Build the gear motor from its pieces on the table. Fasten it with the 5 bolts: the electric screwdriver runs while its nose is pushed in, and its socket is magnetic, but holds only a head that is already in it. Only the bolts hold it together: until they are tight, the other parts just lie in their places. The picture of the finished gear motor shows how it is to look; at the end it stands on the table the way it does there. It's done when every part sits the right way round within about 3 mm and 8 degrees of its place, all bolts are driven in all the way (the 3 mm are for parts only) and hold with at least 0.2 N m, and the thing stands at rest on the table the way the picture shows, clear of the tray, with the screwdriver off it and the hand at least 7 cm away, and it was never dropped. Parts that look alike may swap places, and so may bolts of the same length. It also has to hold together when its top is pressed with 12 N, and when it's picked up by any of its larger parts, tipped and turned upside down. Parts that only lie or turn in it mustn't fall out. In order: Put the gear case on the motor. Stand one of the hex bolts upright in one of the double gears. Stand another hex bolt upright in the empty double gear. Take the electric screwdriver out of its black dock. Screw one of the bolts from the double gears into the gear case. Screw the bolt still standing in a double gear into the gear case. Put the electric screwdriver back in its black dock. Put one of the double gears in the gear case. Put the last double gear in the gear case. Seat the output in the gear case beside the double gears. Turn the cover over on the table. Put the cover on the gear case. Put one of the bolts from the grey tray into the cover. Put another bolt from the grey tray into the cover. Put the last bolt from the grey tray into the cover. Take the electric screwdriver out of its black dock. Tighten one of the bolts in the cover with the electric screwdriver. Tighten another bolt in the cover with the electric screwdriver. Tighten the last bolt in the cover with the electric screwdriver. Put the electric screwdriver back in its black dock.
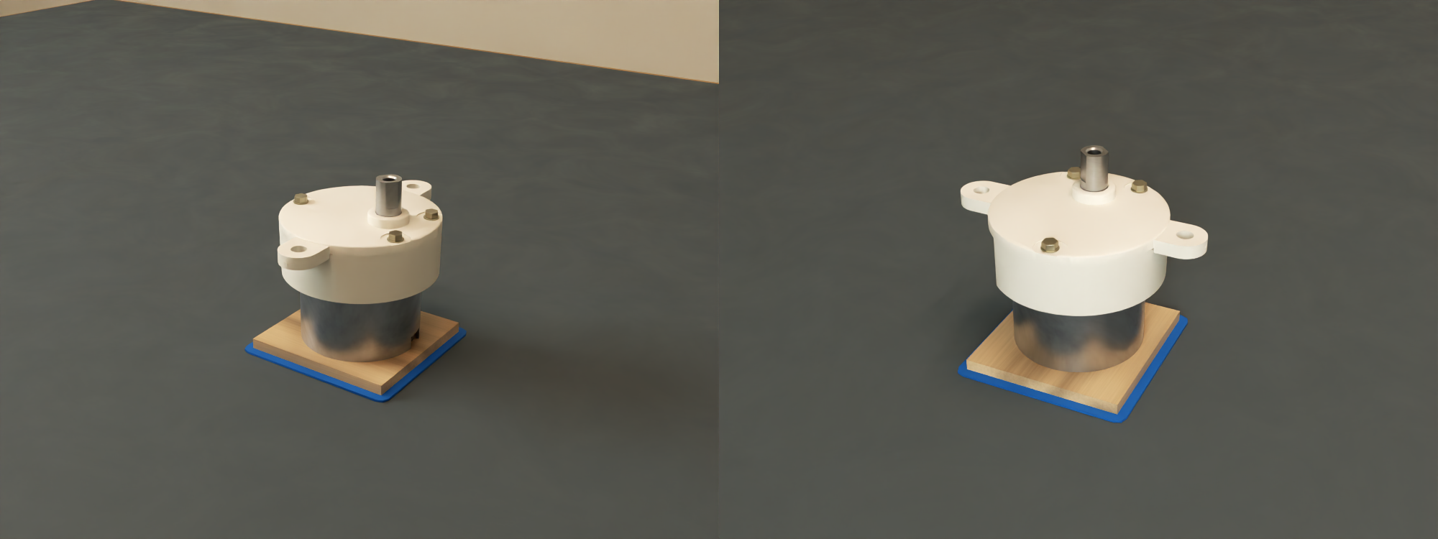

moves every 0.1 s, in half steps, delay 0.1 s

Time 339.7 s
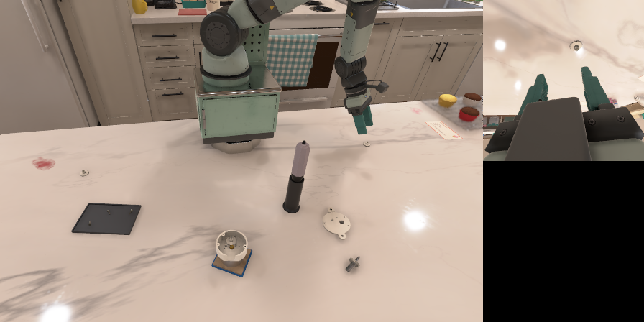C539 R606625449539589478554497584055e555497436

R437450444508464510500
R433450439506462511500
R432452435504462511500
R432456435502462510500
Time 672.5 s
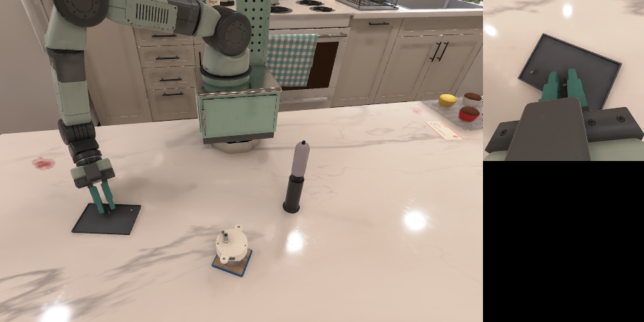C539 R411644369539569439416500446016e412526414

hold
R500502500
R500502500500500500484
hold
hold
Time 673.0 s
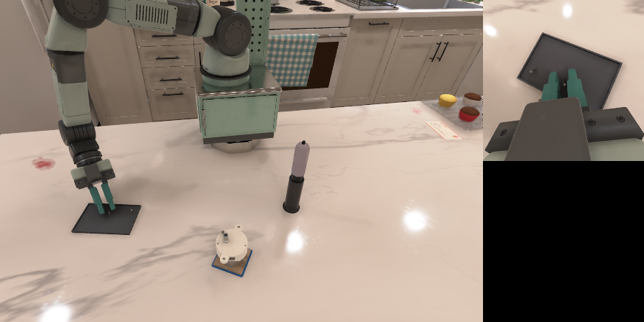C539 R411645369539569439416500446016e412526414

hold
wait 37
R502500499
R502484499
R506462498503500501500
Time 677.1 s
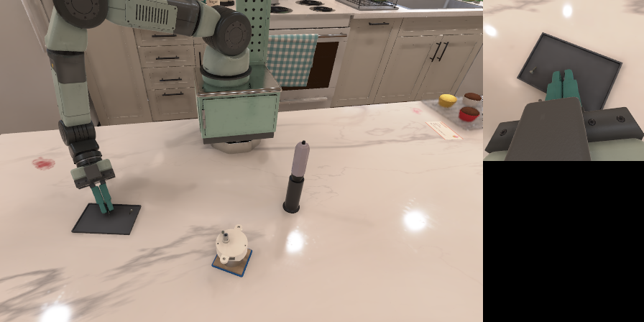C539 R411645369539569439416500446006e412526414

R522444501505498509500
R541434502509494518500
R560438502511492526500
R572450500515490529500
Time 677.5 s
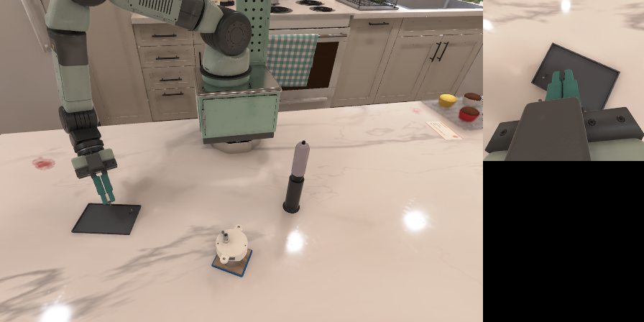C539 R417632369533575443417494444006e422508413

R582460498516488533500e581418488
R583468496518488532500
R585474495519488529500
R586476492519488529500
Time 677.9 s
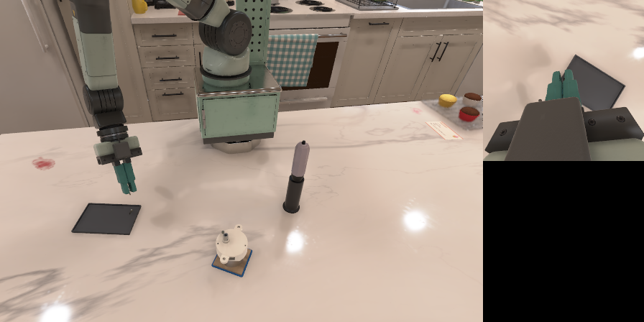C539 R432625368520586453423484438006e436495410

R587480488519488529500
R587484482519488529500
R587488477519486529500
R582490475521488529500
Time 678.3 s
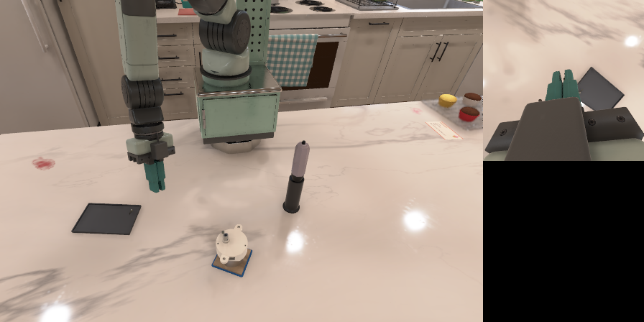C539 R453620365501595469436477427006e468485402

R583492470520488527500
R580492467522488526500
R578496463522486526500
R576498462522486526500
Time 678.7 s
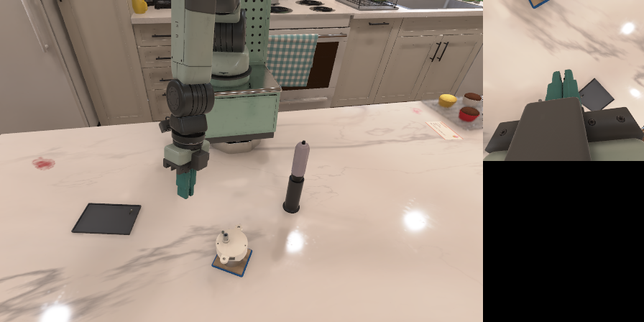C539 R471618359484597484448478418006e487486398

R574502458524488525500
R573504455524488525500
R572508453524488525500
R569510450524488525500
